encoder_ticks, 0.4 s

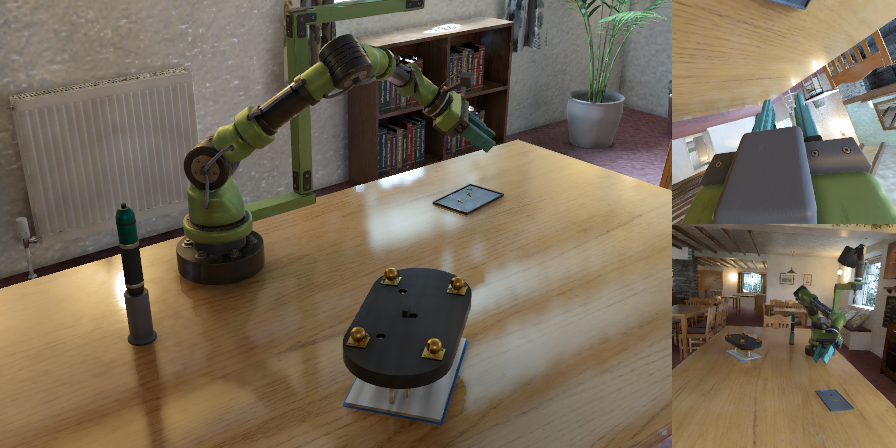R joints -44 51 65 95 92 -70 129, 126 591 166, 47 64 -61, -70 69 19, 30. Camera 1268 -612 718, -74 52 -42, 58 81 -2
1546,2631,2787,3126,3096,1255,3514,30

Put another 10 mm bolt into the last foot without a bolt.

1408,2738,2732,2998,3299,1127,3500,30
